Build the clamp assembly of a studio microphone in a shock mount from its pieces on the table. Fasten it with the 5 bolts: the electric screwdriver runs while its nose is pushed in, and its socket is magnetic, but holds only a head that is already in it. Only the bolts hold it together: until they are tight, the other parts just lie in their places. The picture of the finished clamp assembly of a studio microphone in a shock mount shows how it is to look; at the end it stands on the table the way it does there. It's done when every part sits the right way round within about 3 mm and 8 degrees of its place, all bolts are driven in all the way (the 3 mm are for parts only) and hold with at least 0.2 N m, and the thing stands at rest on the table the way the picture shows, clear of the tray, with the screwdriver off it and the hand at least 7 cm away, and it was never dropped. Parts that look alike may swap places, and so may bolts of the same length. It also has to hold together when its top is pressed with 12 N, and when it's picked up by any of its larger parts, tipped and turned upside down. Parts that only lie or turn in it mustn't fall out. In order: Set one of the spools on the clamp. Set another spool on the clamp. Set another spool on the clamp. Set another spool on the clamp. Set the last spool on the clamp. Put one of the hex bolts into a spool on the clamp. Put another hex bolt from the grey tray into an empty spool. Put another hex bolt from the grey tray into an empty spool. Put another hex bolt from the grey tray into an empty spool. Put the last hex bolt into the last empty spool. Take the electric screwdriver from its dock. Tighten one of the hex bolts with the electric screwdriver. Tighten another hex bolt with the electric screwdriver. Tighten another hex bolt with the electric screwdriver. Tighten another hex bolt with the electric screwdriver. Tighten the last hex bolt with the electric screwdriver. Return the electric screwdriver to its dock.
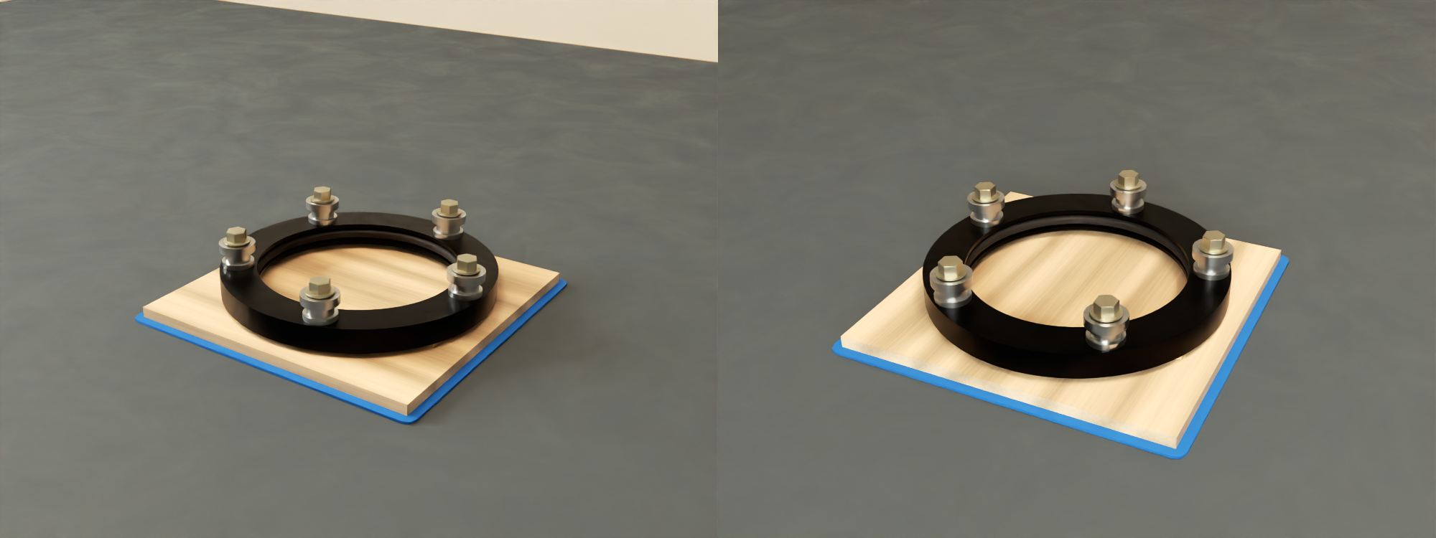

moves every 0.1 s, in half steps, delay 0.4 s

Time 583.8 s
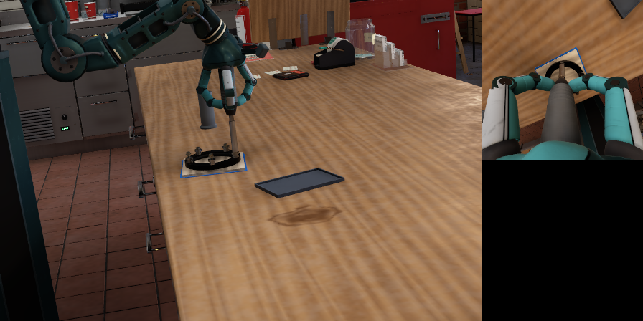C515 R484574639501600499419501442025t500477636i517510636m483510636e407535622

Ri479490483m520497488
Ri478490483m520497488
Ri478490483m520497488
Ri479490483m520497487
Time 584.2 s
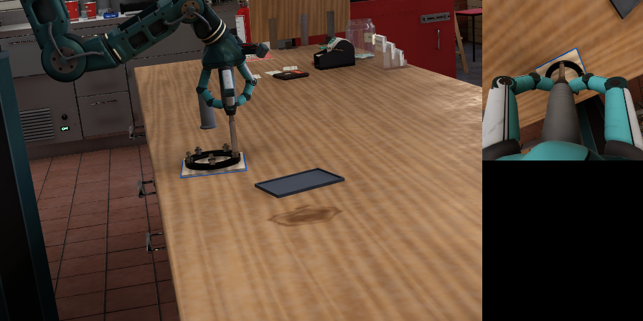C515 R484574639501600499419501442025t500477636i517510636m483510636e407535622

Ri479490483m520497487
Ri479490483m520497488
Ri478490483m520497488
Ri478490483m520497488
